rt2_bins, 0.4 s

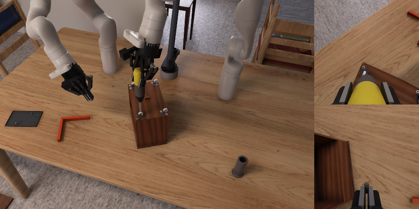R 480 -210 204, 9 53 -84, 32 -82 -48, 2. L 493 26 370, 25 -19 -95, -58 -82 1, 37. Camera 1150 309 967, -67 -22 -71, -32 95 1

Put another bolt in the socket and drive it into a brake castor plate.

0 113 188 141 128 69 203 255 128 128 128 128 128 128 179
